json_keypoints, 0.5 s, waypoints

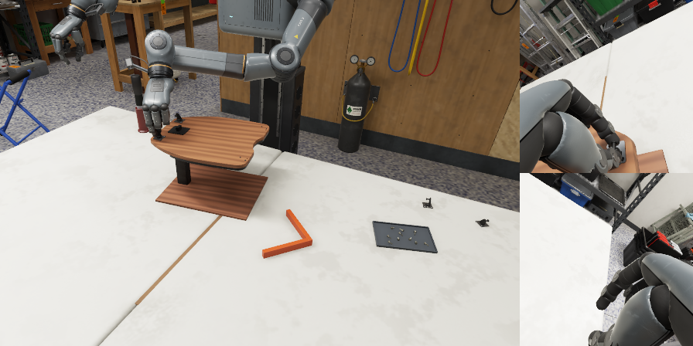R 471 -505 1054, 0 0 -100, 96 -26 0, 12, tips 17 26 123, 25 67 125, 6 44 75, -13 40 67. L 623 -22 967, -1 2 -100, -87 -49 0, 0, tips 17 -36 123, 24 -53 124, 6 -45 65, -13 -42 58. Base. Camera 1301 622 1406, -76 -37 -54, -45 89 2
{"right": {"points": [470.6, -505.0, 1173.6, 454.9, -501.2, 1053.5, 486.3, -509.7, 1053.6], "thumb": [16.7, 26.2, 122.9], "index": [25.3, 66.7, 124.6], "middle": [5.6, 43.7, 74.7], "ring": [-13.1, 40.0, 66.7]}, "left": {"points": [624.4, -24.1, 1086.7, 614.7, -26.7, 966.7, 632.1, -16.8, 966.8], "thumb": [17.1, -35.9, 123.2], "index": [24.1, -53.3, 124.3], "middle": [5.6, -44.7, 65.2], "ring": [-13.5, -42.3, 57.9]}, "base": [0.0, 0.0, 0.000]}

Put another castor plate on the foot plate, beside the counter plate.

{"right": {"points": [470.9, -503.9, 1173.8, 455.0, -500.2, 1053.8, 486.6, -508.8, 1053.8], "thumb": [16.8, 26.2, 123.0], "index": [25.5, 66.3, 124.6], "middle": [5.6, 43.9, 74.4], "ring": [-13.1, 40.0, 66.8]}, "left": {"points": [624.5, -23.5, 1086.3, 613.4, -26.9, 966.3, 633.7, -15.3, 966.3], "thumb": [17.0, -30.6, 123.2], "index": [24.1, -57.2, 124.4], "middle": [5.6, -44.8, 65.3], "ring": [-13.3, -41.8, 58.1]}}
